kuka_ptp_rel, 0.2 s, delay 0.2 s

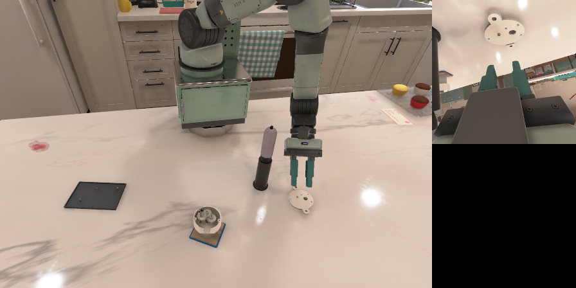R joints -28 57 16 121 -120 52 -8, 435 185 77, 67 -17 -72, 31 95 7, 30. Camera 847 -150 596, -76 16 -63, 19 98 2

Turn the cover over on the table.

PTP_REL {A1 -0.83, A2 2.97, A3 -0.22, A4 0.65, A5 -4.63, A6 2.65, A7 2.03}
